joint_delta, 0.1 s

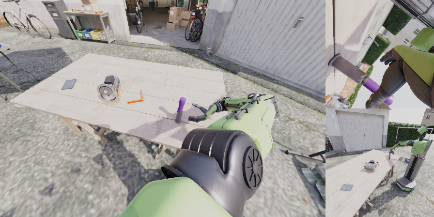R joints -46 71 54 100 -52, 250 -500 133, 92 38 -5, -38 92 -10, 96, tips 15 -13 123, 21 106 124, 4 107 125, -12 107 122. Torso joints 681. Base. Head -48 50. Camera 102 -58 672, 43 -48 -77, -74 -67 0

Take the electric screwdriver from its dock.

R504501502496504500i500500500m500500500 B500500500 E500500
